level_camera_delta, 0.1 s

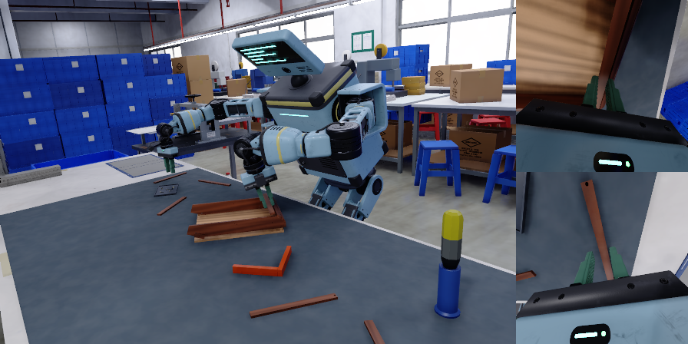R -484 472 1869, 1 100 0, -77 0 64, 28. L 1 442 1204, 26 97 3, 96 -26 11, 15. Base. Camera 513, -2 27 96, 100 8 0

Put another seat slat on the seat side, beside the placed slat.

R499516500500500500500 L500502500500500500492
